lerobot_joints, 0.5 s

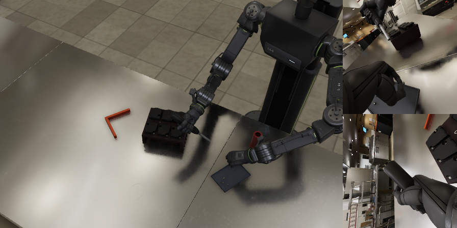R joints 38 4 -25 78 -1 -33 152, 733 -46 225, 73 64 25, 62 -45 -64, 0, tips 30 55 85, 16 30 59, 5 28 59, -7 25 56, -18 25 53. L joints 73 35 -96 67 117 -40 -37, 594 126 36, -14 -15 -98, -60 80 -4, 0, tips 14 -33 90, 16 -44 92, 5 -37 57, -8 -34 51, -18 -34 46. Torso joints 688. Base. Camera 1361 515 1326, -45 -46 -76, -71 71 0
{"right_j1.pos": 37.6, "right_j2.pos": 3.9, "right_j3.pos": -25.0, "right_j4.pos": 78.0, "right_j5.pos": -1.1, "right_j6.pos": -33.0, "right_j7.pos": 151.6, "right_grip.pos": 0, "right_thumb_x.pos": 30.3, "right_thumb_y.pos": 55.0, "right_thumb_z.pos": 85.1, "right_index_x.pos": 16.4, "right_index_y.pos": 29.8, "right_index_z.pos": 59.4, "right_middle_x.pos": 4.6, "right_middle_y.pos": 28.5, "right_middle_z.pos": 59.3, "right_ring_x.pos": -7.4, "right_ring_y.pos": 24.9, "right_ring_z.pos": 56.0, "right_little_x.pos": -18.2, "right_little_y.pos": 24.6, "right_little_z.pos": 53.3, "left_j1.pos": 72.8, "left_j2.pos": 35.4, "left_j3.pos": -95.6, "left_j4.pos": 67.3, "left_j5.pos": 116.5, "left_j6.pos": -40.1, "left_j7.pos": -36.6, "left_grip.pos": 0, "left_thumb_x.pos": 14.4, "left_thumb_y.pos": -33.5, "left_thumb_z.pos": 89.9, "left_index_x.pos": 15.9, "left_index_y.pos": -44.1, "left_index_z.pos": 91.5, "left_middle_x.pos": 5.5, "left_middle_y.pos": -37.2, "left_middle_z.pos": 56.9, "left_ring_x.pos": -8.3, "left_ring_y.pos": -34.4, "left_ring_z.pos": 50.9, "left_little_x.pos": -17.6, "left_little_y.pos": -33.9, "left_little_z.pos": 45.5, "t1.pos": 688.1, "forward.pos": 0.0, "left.pos": 0.0, "turn_left.pos": 0.0}

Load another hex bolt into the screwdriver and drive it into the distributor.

{"right_j1.pos": 37.7, "right_j2.pos": 4.0, "right_j3.pos": -25.1, "right_j4.pos": 78.2, "right_j5.pos": -0.9, "right_j6.pos": -33.5, "right_j7.pos": 151.5, "right_grip.pos": 0, "right_thumb_x.pos": 29.0, "right_thumb_y.pos": 58.6, "right_thumb_z.pos": 82.9, "right_index_x.pos": 17.5, "right_index_y.pos": 36.8, "right_index_z.pos": 46.3, "right_middle_x.pos": 4.3, "right_middle_y.pos": 37.3, "right_middle_z.pos": 48.6, "right_ring_x.pos": -8.8, "right_ring_y.pos": 36.7, "right_ring_z.pos": 43.3, "right_little_x.pos": -18.9, "right_little_y.pos": 33.8, "right_little_z.pos": 37.5, "left_j1.pos": 83.1, "left_j2.pos": 36.4, "left_j3.pos": -113.5, "left_j4.pos": 80.5, "left_j5.pos": 96.7, "left_j6.pos": -19.2, "left_j7.pos": 14.2, "left_grip.pos": 0, "left_thumb_x.pos": 14.6, "left_thumb_y.pos": -34.5, "left_thumb_z.pos": 89.8, "left_index_x.pos": 16.2, "left_index_y.pos": -42.1, "left_index_z.pos": 90.4, "left_middle_x.pos": 5.4, "left_middle_y.pos": -37.3, "left_middle_z.pos": 56.3, "left_ring_x.pos": -8.4, "left_ring_y.pos": -34.3, "left_ring_z.pos": 51.0, "left_little_x.pos": -18.1, "left_little_y.pos": -34.1, "left_little_z.pos": 45.2, "t1.pos": 687.7, "forward.pos": 0.1, "left.pos": 0.0, "turn_left.pos": 0.0}
